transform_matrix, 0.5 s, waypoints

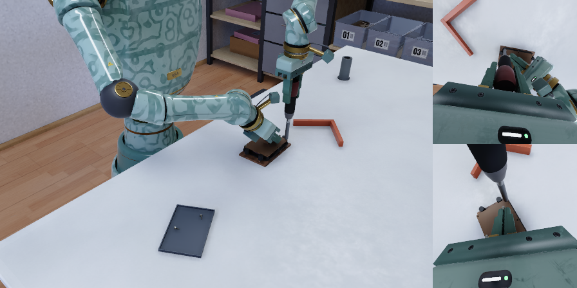R 486 80 802, 18 68 -71, 97 -25 0, 2. L 501 114 932, 0 0 -100, 0 -100 0, 34. Base. Camera 1022 -780 1446, -55 62 -55, 75 67 0
right matrix: 0.179 0.967 0.181 0.486 0.684 -0.255 0.683 0.080 0.707 0.001 -0.708 0.802; gripper: 0.002
left matrix: 1.000 0.001 -0.002 0.501 0.001 -1.000 0.001 0.114 -0.002 -0.001 -1.000 0.932; gripper: 0.034
base: 0.000 0.000 0.000

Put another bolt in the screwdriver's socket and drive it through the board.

right matrix: 0.181 0.967 0.179 0.485 0.686 -0.255 0.681 0.080 0.704 -0.001 -0.710 0.800; gripper: 0.000
left matrix: 1.000 0.001 -0.005 0.501 0.001 -1.000 -0.001 0.114 -0.005 0.001 -1.000 0.928; gripper: 0.025
